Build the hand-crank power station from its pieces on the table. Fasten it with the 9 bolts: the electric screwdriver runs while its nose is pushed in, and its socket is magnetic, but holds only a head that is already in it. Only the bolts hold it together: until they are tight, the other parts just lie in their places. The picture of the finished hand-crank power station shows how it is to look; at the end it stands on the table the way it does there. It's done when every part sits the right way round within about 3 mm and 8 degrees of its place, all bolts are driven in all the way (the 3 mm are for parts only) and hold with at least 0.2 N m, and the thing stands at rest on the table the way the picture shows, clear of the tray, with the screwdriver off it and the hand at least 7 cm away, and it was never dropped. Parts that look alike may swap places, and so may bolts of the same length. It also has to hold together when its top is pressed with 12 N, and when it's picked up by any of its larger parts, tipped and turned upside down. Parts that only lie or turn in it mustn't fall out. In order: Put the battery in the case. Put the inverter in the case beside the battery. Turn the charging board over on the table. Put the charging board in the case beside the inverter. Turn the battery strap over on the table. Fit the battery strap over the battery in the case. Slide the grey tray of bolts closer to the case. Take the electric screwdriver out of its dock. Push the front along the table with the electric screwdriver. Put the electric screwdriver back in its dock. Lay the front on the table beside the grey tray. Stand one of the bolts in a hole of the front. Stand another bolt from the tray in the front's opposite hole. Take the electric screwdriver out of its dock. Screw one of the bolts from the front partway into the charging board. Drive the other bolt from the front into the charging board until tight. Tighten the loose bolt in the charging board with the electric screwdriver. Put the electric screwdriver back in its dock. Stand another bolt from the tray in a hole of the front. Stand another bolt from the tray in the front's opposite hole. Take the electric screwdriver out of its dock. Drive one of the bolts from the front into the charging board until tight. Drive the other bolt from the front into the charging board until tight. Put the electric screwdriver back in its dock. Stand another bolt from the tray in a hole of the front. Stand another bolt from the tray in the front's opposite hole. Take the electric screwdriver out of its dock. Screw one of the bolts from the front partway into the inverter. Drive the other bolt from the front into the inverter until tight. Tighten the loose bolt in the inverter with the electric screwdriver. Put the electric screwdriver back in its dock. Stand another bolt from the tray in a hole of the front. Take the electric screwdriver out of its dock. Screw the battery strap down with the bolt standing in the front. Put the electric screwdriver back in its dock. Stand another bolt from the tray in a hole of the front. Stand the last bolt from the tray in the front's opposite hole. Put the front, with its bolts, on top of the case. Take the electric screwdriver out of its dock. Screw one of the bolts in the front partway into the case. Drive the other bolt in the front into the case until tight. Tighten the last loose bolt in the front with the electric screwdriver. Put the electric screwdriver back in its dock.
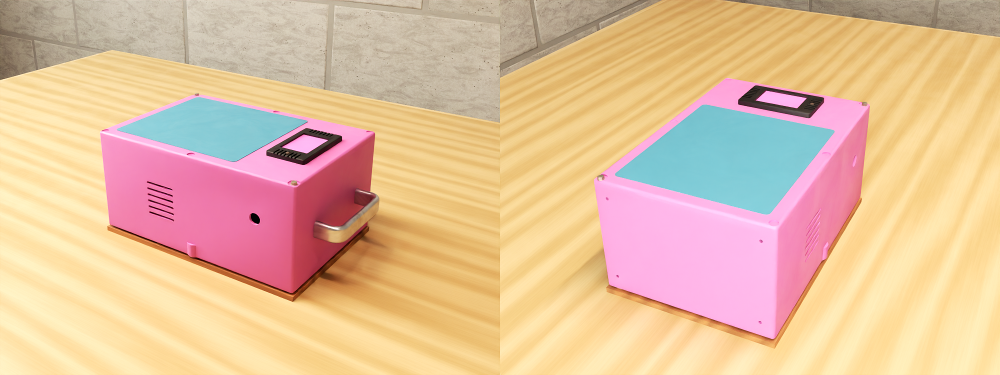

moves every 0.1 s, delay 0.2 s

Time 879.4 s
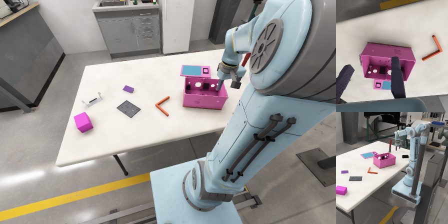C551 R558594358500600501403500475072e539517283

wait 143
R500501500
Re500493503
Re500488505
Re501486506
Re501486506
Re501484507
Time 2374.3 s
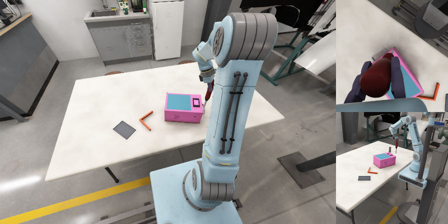C551 R560616379538590478451499413034e539529320

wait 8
R499500500
R493500506500496501500
R484500513500491502500
R473501523501485503500
R465501529502480504500
R461501533501478504500
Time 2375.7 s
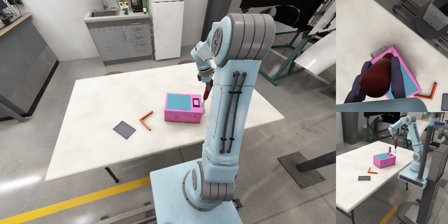C551 R555616383538591481459498409034e537531322

R459502534501477503500
R458503535502476502500
R457503534502476502500
R457502535502476501500
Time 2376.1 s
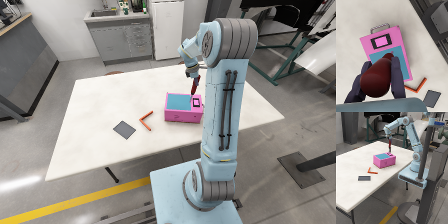C551 R536618399537593497496499400034e532535329

R457501535502476500500
R458500535502476499500
R460501535502476498500
R462502534502477497500
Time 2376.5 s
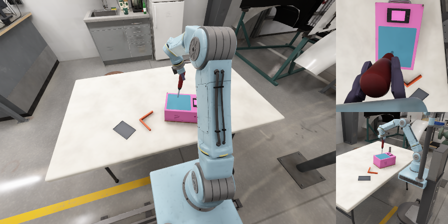C551 R520619412536593510527500404034e526542337

R465502531502480496500
R473504523502485497500
R484509515501490499500
R494507507501495499500
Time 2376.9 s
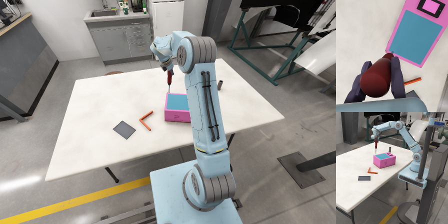C551 R503620427535591524557500418034e518550344

hold
hold
R500499500500500501500
hold
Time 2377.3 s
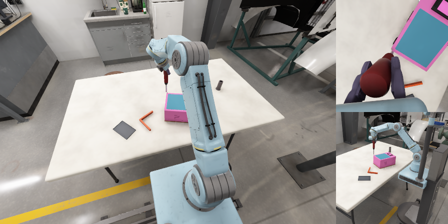C551 R502622429534590527561500421034e517552345

hold
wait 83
R502499500
R505499500
R508500501
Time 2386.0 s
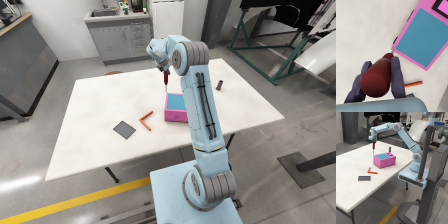C551 R502622429534590526561500421034e518552345

R510501502
R511502502
R511502502
R508502501
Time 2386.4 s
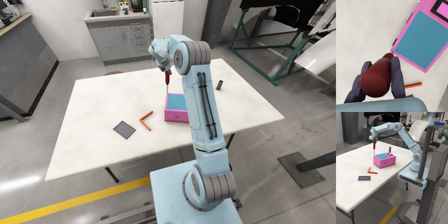C551 R506623430534590526561500421034e520552345

R503504500
R500505500
R500504500
R501503500
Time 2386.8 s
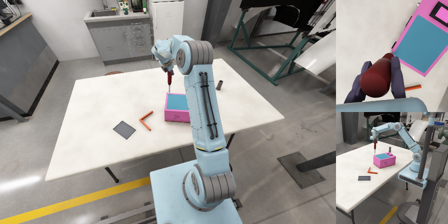C551 R508625430534590526561500421034e521552346

hold
hold
hold
hold
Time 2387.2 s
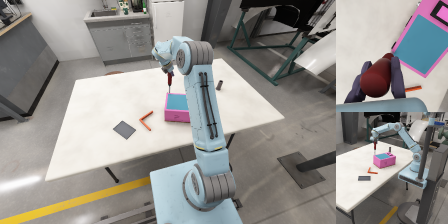C551 R508626430534590526561500421034e521552346

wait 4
R499500499e503501501
R499502499
hold
R499501500
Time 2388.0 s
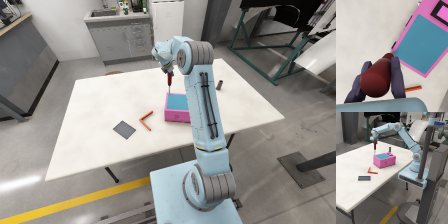C551 R508627430534590526561500421034e522552347

hold
R500500500
hold
hold
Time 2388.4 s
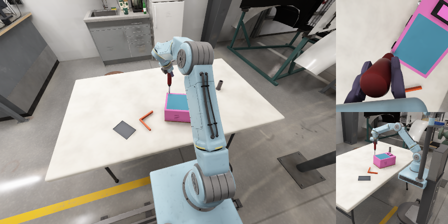C551 R508627430534590526561500421034e521553347

hold
hold
hold
hold
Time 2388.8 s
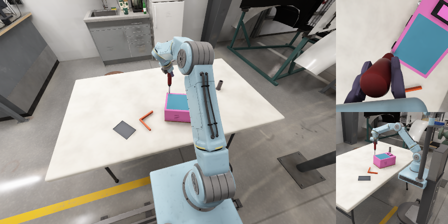C551 R508627430534590526561501421034e522553347

hold
hold
hold
hold
hold
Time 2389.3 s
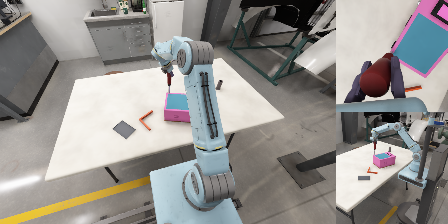C551 R508627430534590526561500421034e522553347

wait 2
R500499500
R500496500
R500493500
R500491500
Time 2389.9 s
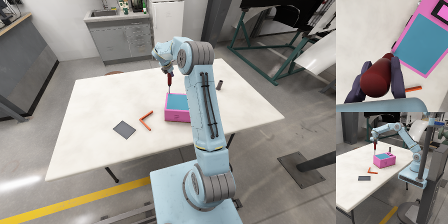C551 R508627430534590526561500421034e522553347

R499492500
R496494501
R493496501
R492499501
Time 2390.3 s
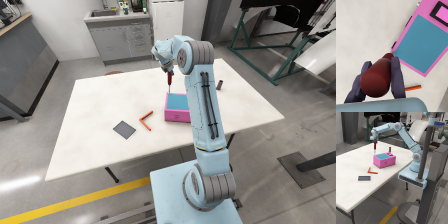C551 R508624430534590526561500421034e521552346

R493500501
R495500500
R497500500
hold
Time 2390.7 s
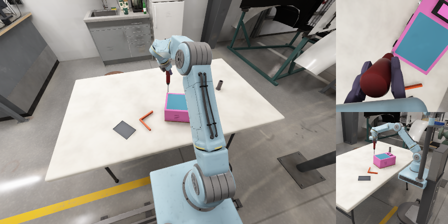C551 R505624431534590526561500421034e519553347

R499500500
hold
hold
hold
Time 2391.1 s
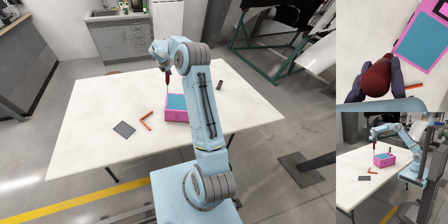C551 R504624431534590526561500421034e519553347

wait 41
R500500500
hold
R501501500
hold
R500501499
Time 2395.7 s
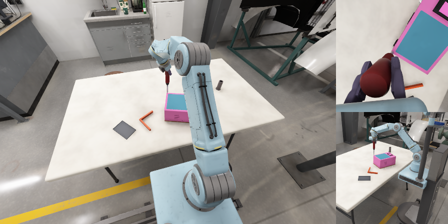C551 R504625431534590526561500421034e519553347

R499501500
hold
R500500500
hold
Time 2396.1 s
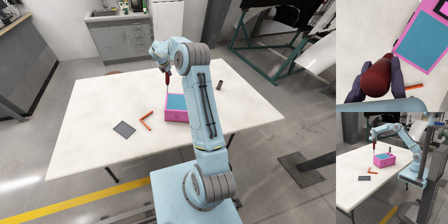C551 R504625431534590526561500421034e519554347

R500500500
hold
hold
hold
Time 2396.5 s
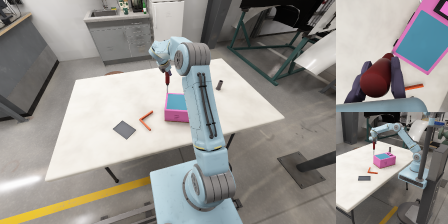C551 R504626431534590526561500421034e519554347

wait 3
R500500499
hold
R500500499
R500500500
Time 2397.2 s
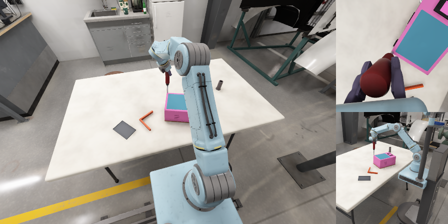C551 R504626431534590527561501421034e519554347

hold
hold
hold
hold
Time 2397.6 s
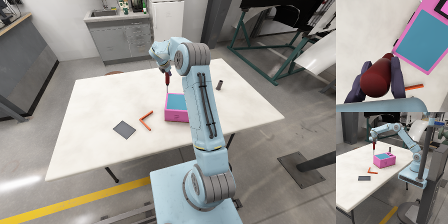C551 R504626431534590527561501421034e519554347

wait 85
R501501499
hold
hold
hold
R500501500
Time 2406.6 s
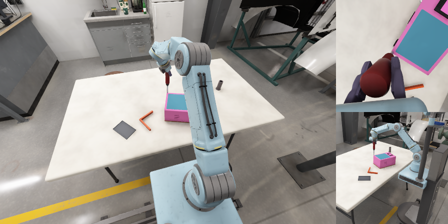C551 R504626431533590527561501421034e520553347

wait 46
R499502500
hold
R499503500
R500504500
R500505499
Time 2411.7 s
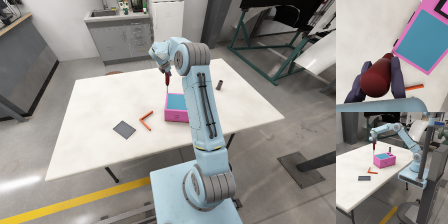C551 R504626431534590527561501421034e519554347

hold
R500504500
hold
R500505500
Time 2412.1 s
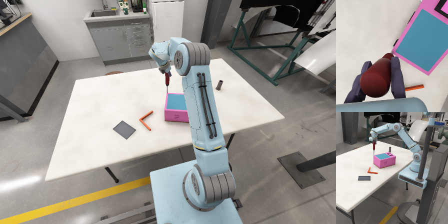C551 R504627431534590527561501421034e519554347

hold
hold
hold
hold
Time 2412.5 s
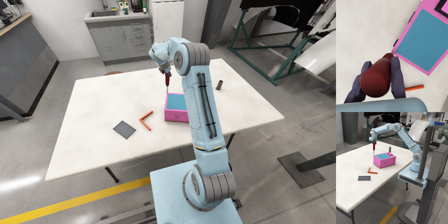C551 R504627431534590527561501421034e519554347

hold
R500505500
R500504501
R500502501
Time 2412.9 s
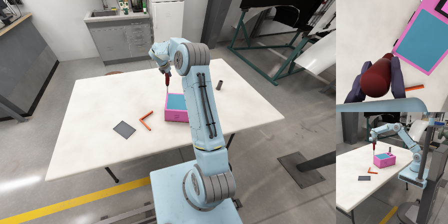C551 R504627431534590527561501421034e519554347

R500499500
R500498500
R500499500
hold
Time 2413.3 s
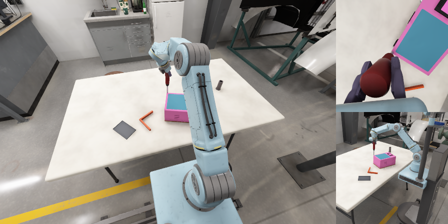C551 R504626431534590527561501421034e519554347

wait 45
R500503500
R499505499
hold
R499504500
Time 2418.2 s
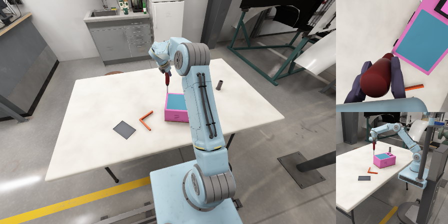C551 R504627431534590527561501421034e519554347

R500504500
hold
R501504500
hold
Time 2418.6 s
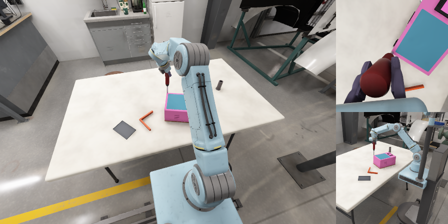C551 R504627431534590527561501421034e519554347

hold
hold
R499504500
hold
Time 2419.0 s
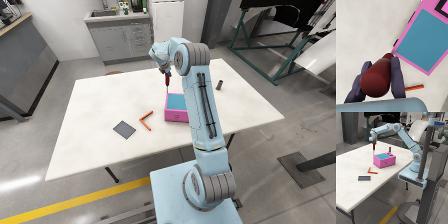C551 R504627431534590527561501421034e519554347

hold
R500504500
hold
hold
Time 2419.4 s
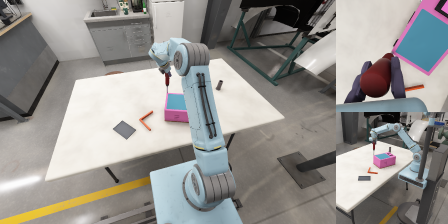C551 R504627431534590527561501421034e519554348

R500504500
hold
hold
R500504500
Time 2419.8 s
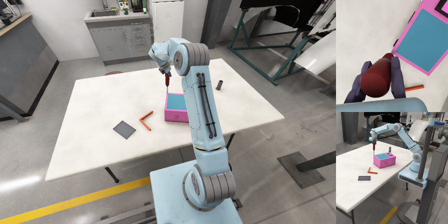C551 R504628431534590527561501421034e519554348

hold
hold
R500504500
hold
